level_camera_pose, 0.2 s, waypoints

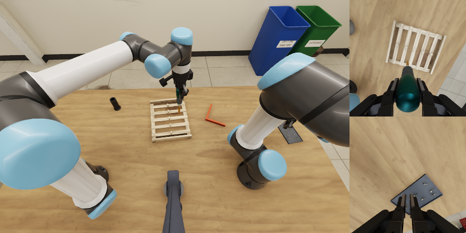R 658 768 426, 15 98 -9, 52 0 85, 8. L 26 562 497, 0 100 -1, -38 1 92, 37. Camera 850, 0 85 53, 100 0 0
R664692356515598491552500585008 L506640374500600499462501592037

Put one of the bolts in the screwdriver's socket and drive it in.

R671693347516598490553501585010 L506640374500600499462501592027
